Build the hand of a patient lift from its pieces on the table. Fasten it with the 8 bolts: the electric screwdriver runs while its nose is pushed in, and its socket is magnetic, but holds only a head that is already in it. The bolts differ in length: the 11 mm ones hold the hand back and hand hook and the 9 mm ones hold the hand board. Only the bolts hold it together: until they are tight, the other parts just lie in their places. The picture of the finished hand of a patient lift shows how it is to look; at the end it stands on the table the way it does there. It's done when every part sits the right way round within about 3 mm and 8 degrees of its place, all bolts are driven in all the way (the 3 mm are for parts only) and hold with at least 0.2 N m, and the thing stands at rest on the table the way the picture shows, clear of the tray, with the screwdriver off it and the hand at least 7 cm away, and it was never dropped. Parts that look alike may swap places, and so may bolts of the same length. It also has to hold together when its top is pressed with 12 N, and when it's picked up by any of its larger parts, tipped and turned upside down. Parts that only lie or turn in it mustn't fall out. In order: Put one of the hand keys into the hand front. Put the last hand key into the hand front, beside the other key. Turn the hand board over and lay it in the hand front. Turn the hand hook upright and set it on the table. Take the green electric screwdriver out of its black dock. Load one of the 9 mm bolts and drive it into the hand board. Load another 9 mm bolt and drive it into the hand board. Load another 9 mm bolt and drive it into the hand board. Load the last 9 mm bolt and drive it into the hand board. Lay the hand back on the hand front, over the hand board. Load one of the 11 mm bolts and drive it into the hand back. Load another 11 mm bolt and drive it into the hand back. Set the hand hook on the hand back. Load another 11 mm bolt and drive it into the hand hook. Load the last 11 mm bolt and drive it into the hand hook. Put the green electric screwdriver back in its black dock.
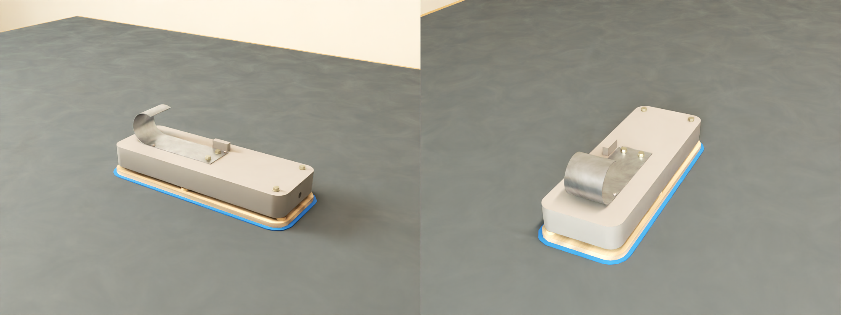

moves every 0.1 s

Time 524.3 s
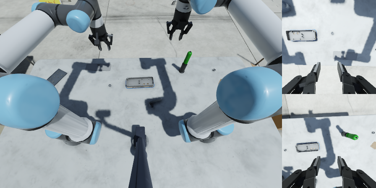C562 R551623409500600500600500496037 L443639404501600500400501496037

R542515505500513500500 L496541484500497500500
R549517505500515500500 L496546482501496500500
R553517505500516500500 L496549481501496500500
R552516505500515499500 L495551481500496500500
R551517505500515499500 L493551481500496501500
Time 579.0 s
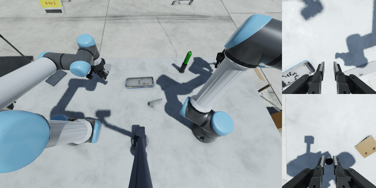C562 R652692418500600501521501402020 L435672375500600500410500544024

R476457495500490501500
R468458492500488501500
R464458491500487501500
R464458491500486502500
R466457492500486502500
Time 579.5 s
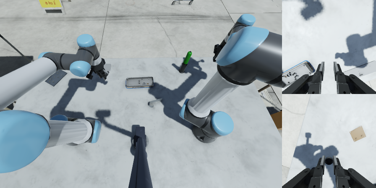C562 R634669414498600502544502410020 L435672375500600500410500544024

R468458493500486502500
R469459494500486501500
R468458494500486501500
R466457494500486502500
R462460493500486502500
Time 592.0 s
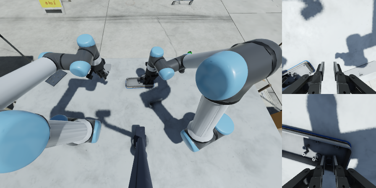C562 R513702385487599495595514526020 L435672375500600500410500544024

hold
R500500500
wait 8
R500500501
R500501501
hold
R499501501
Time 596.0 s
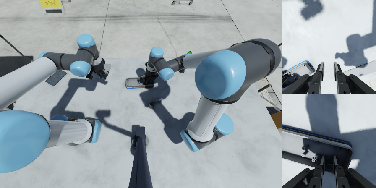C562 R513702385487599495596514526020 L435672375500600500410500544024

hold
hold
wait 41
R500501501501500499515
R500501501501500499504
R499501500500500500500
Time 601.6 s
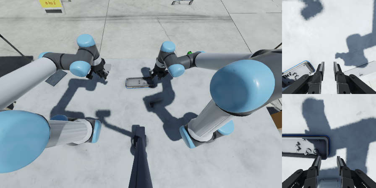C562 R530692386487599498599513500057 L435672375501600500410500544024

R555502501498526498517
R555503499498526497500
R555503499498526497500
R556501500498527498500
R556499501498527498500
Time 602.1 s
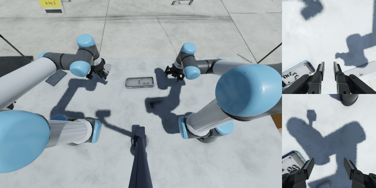C562 R559692386489599500587510452073 L435672375501600500410500544024

R556499502499526497500
R555499502499525497500
R557499502498526497500
R556499502498526498500
R555501502498526498500
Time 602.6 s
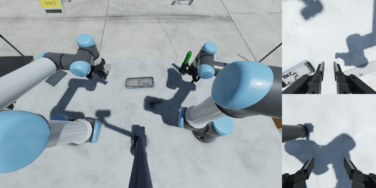C562 R586692386492600502559506419073 L435672375501600500410500544024

R554501502498526497500
R555499503498527497500
R556499502499526498500
R557501501499526498500
R559503502498526498500
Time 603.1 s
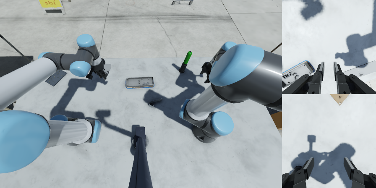C562 R619692387496600502509503400073 L435672375501600500410500544024

R560504502498526498500
R559504501498526498500
R558502500499527498500
R551502500499524498500
R545503499499521498500
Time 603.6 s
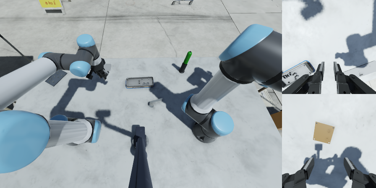C562 R650693388498600501462500408073 L435672375501600500410500544024

R538502499499518498500
R532500499499515499500
R520499500499509499500
R508500500
R501500500
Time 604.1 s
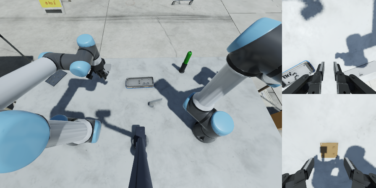C562 R663693387499600499443499418073 L435672375500600500410500544024

hold
hold
R500500500
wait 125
R500500500500500500493
R500502500
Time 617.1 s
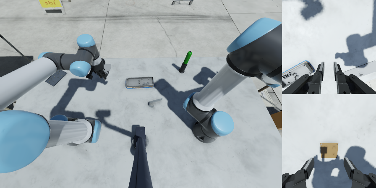C562 R663693387500600499443499418067 L435672375500600500410500544024

R500505500
R500506499
R500506499
R500505500
R500505500
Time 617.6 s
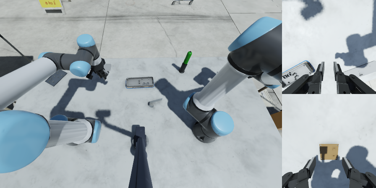C562 R663696387500600499443499418066 L435672375500600500410500544024

R500505500
R500505500
R500505500
R500506500
R500506500
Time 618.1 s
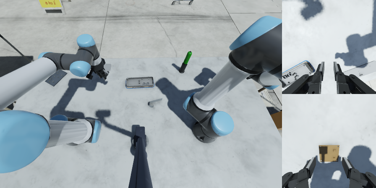C562 R663699387500600499443499418066 L435672375500600500410500544024

R500506500
R500506499501501500500
R500506499
R500505500500500500500
R500505500
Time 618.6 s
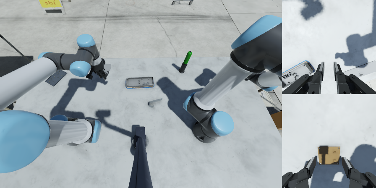C562 R663702387500600500442500418066 L435672375500600500410500544024

R501505500
R500506500
R500506501
R500506501
R500506500
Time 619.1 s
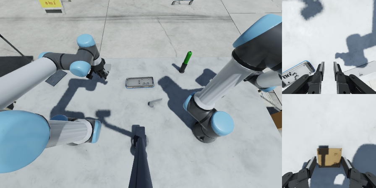C562 R663705387500600500442500418066 L435672375500600500410500544024

R499506499
R499505500
R500503500
R500502500
R500502500
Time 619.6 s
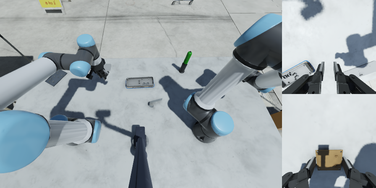C562 R663708387500600500442500418066 L435672375500600500410500544024

R500502500
R500500500
hold
hold
hold
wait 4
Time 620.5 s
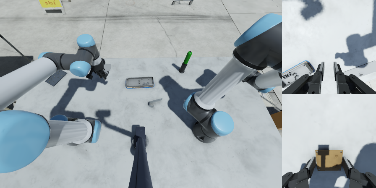C562 R663708387500600500442500418066 L435672375500600500410500544024

R500500500500500500497
hold
R500500500500500500494
hold
R499501499500500500495
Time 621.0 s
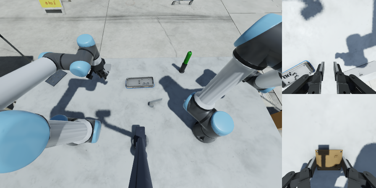C562 R663708387500600500442500418061 L435672375500600500410500544024

hold
R500501500
R500501500500500500490
hold
hold
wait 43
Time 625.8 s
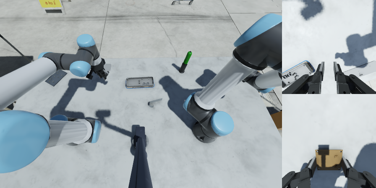C562 R663708387500600500442500418061 L435672375500600500410500544024

R500499500 L501500501499499500493
R501490500 L506498504494496499500
R500479499500499500500 L511495508489493498500
R494472498500495498500 L517492514482488498500
R484470499501489496500 L523490520475484498500
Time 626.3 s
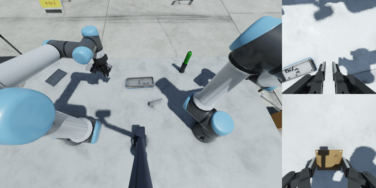C562 R661698386503600501447502415061 L441669380504598480405510530017

R469475499502479492500 L525488521471482499500
R457483499503472489500 L525488520471481501500
R453488499503468487500 L526488521471481503500
R452489499503467486500 L526489522470481505500
R450488498503468486500 L526489522470482507500
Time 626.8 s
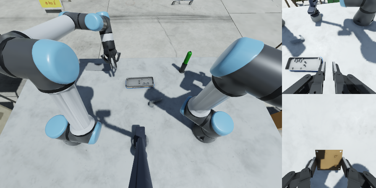C562 R638689386522597513501513401061 L455662391514576436401509489017

R448486496504468487500 L526489522469482508500
R449486495504468487500 L525489521470483510500
R449486496504469486500 L524490521470484512500
R448487498504470486500 L525489521469485513500
R448487499505470486500 L525489522469486514500
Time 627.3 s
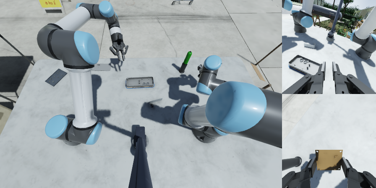C562 R609681384533587537559511420061 L468656402524538411410474464017

R449485499505470486500 L525488522469488516500
R450483500505471486500 L525488519469489516500
R448485500506473485500 L526490514471491516500
R447487499507474485500 L526491506474493515500
R446487497508474486500 L524492492480495511500
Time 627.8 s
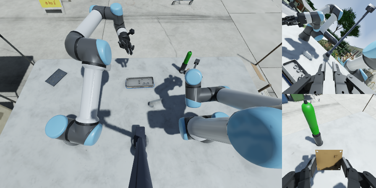C562 R584674383531573560590498457061 L481651410533504406428436472017

R446486497508474486500 L519493482487496506500
R446486498509475485500 L513495479
R446485500509476485500 L507498483
R446484500510477486500 L503499490
R447484499511478487500
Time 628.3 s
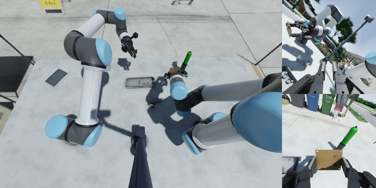C562 R552664381515553583596472501061 L487649401536495407433429478017

R448485498511479487500
R446486497512479487500
R447486498513481488500
R446484499513481488500
R446485499513482489500
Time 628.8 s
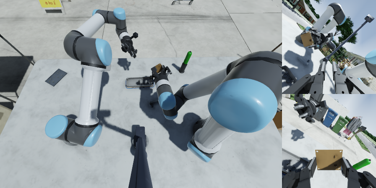C562 R524655379493533594581447525061 L487649401536496407433429477017

R446487499514483490500
R447490502514484492500
R450491506513486493500
R461495515510490495500
R474499523506494497500
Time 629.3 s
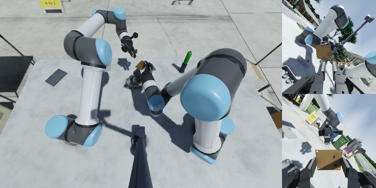C562 R499650382475516595566431529061 L487649401536496407433429477017

R484502524
R491503520
R496503512
hold
R500500501
hold
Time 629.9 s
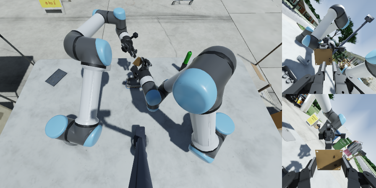C562 R496651389473515595565430529061 L487649401536495407433429477017

hold
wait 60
L501500497
L502500492499501501500
L504500487
L504500485499501500500
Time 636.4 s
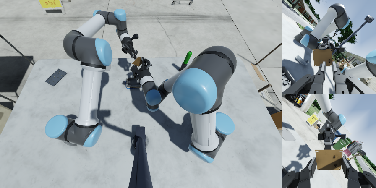C562 R496651389473515595566430529061 L488649398535495407433429479017

L504499486
L503500489
L502498492
L502499493
L502499495
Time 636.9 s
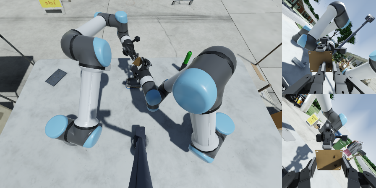C562 R496651389473515595566430529061 L490648392535494406433429480017

hold
L500500500500500500483
L500500500
hold
hold
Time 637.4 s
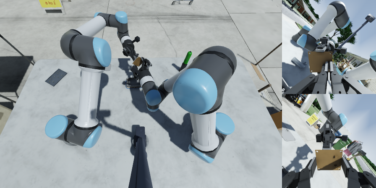C562 R496651389473514595566430529061 L490648392535494406433429480004

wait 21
R500500501500500500514
hold
hold
hold
hold
hold
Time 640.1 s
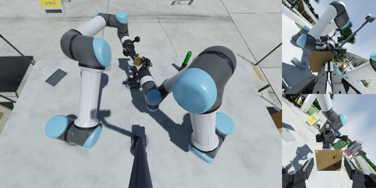C562 R496651389473514595566430529075 L490648392535494406433429480004

R501499496
R504498487
R507496477
R508494471
R511495468499500498500 L498500503
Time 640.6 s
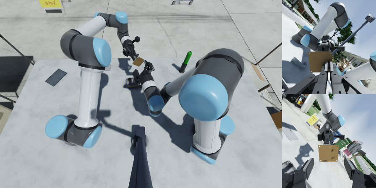C562 R499649381473514595566430529075 L490648392535494406433429480004

R512500467497499494500 L495500511
R513508470494497488500 L495505515505503499500
R516517474489495480500 L498513514513508496500
R518524478485493474460 L502519507520513494500
R519527482482492472460 L505522499525515493500
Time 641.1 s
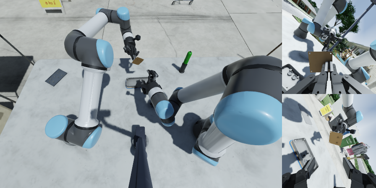C562 R507657365474539588537419547055 L489654397523513403426438475004

R520528485479491473460 L508524493529517493500
R521529486477490474476 L509525492531517493500
R521529486475490476500 L510525492531517493500
R521530485473490479500 L511525492531517493500
R521530484471491481500 L511525493532516493500
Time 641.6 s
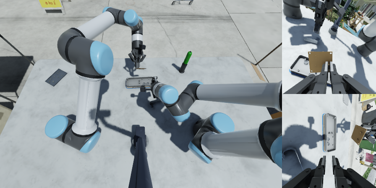C562 R519674357486580558492441580016 L494668393499560420410464474004

R521529483469491484500 L510524494532515493500
R520527482468491487500 L511524494533515493500
R520526483469493490500 L511524494533514493500
R518522485473495493500 L512525493533513492500
R513517489479496495500 L512526493534512492500
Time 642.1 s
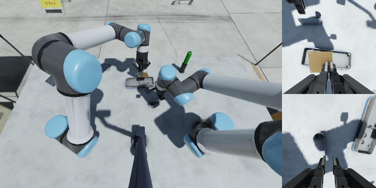C562 R529687348499600508473492596016 L500682390494594466402488485004

R507510494487498497500 L511527494531510493500
R502505498494499499500 L509527494525508494500
L506525495517506495500
R500500500 L504521497510503497500
L502515498504501498500
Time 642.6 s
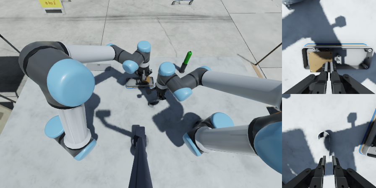C562 R530689347500600500471500596016 L503695388500600499400500494004

L501508498
hold
hold
L499500500
hold
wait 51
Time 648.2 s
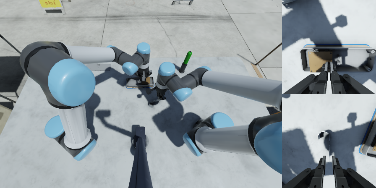C562 R530689347500600500471500596016 L503696388501600500400501494004

L500502500
L500507500501500500500
L499512499
L500510499
L500506500
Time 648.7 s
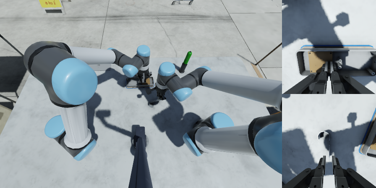C562 R530689347500600500471500596016 L503700388500600500400500494004

L500503500
hold
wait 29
L499500500
L499501500
L500502500
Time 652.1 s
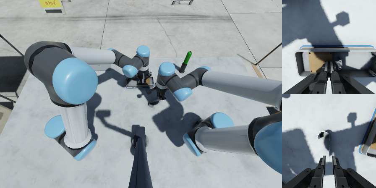C562 R530689347500600500471500596016 L503700388501600500400501494004

L500502499
hold
L499501500
L500502500
L500503500
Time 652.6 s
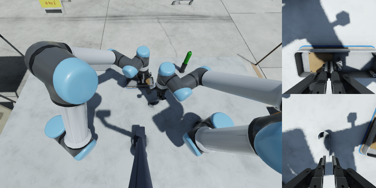C562 R530689347500600500471500596016 L503701388501600501400501494004

L500500500
hold
hold
hold
hold
hold
hold
hold
hold
hold
L500500501
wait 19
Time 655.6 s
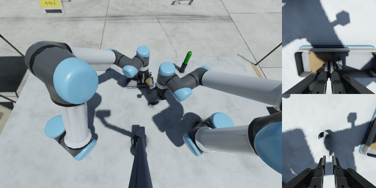C562 R530689347500600500471500596016 L503701388501600500400501494004

hold
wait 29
L500500500500500500514
L500500500500500500505
hold
hold
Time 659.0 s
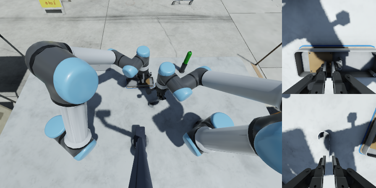C562 R530689347500600500471500596016 L503701388501600500400501494011

hold
hold
L500499500
L500493500
L501484499
L498477498
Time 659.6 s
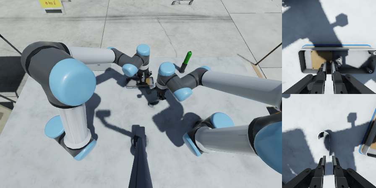C562 R530689347500600500471500596016 L503696388501600500400501494011

L492473497500501500500
L478475495500504500500
L464482492500508501500
L456488491499510501500
L455489492499510500500
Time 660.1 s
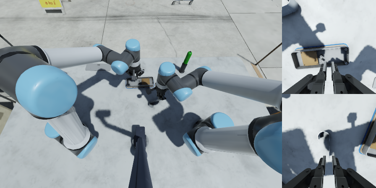C562 R530689347500600500471500596016 L489686385501600501400501504011

L453489492499511500500
L451489492500511501500
L449489492500511502500
L447487492500511501500
L448488491499510501500
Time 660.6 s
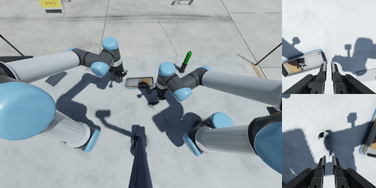C562 R530689347500600500471500596016 L459679380502600501404501527011

L448489490499510501500
L452489491499510502500
L457488493500510502500
L465489494500508501500
L475492495499505501500
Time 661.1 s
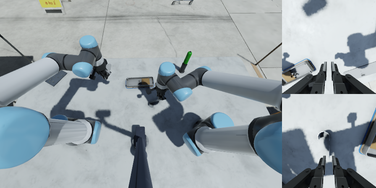C562 R530689347500600500471500596016 L438674376502600501409501541011

L486495497499503501500
hold
hold
hold
L500500501500500501500
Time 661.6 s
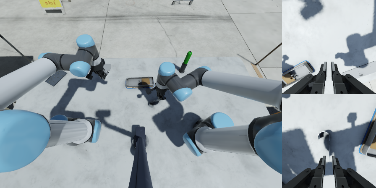C562 R530689347500600500471500596016 L435673375501600500410501544011

hold
L500500500
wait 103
R500504500
R500513501500501500500
R499520501
